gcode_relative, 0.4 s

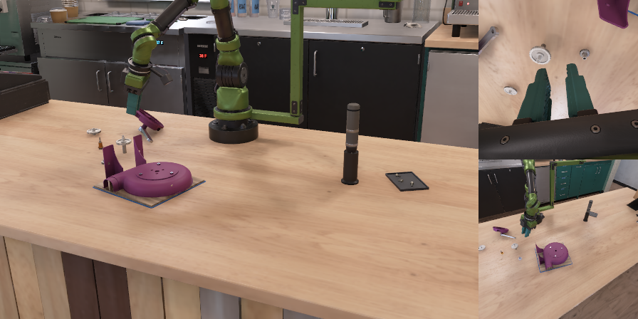R 329 -166 171, -9 -33 -94, 94 28 -19, 22. Camera 1647 826 614, -84 -41 -36, -43 90 -2

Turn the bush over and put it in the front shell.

G91 G1 X-17.0 Y-70.8 Z-51.9 A-5.0 B-5.4 C-13.7 S22.1
